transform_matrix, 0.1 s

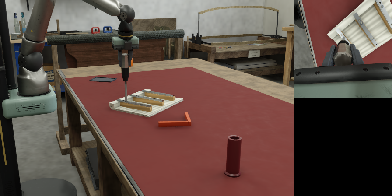R 435 -261 216, 0 18 -98, 100 -1 0, 34. Base. Camera -37 -1747 496, 35 90 -28, 93 -37 -2
matrix: 0.010 1.000 0.000 0.435 0.984 -0.010 0.178 -0.261 0.178 -0.001 -0.984 0.216; gripper: 0.034
base: 0.000 0.000 0.000

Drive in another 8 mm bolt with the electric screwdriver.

matrix: -0.024 1.000 -0.006 0.436 0.984 0.025 0.178 -0.260 0.178 -0.001 -0.984 0.215; gripper: 0.000
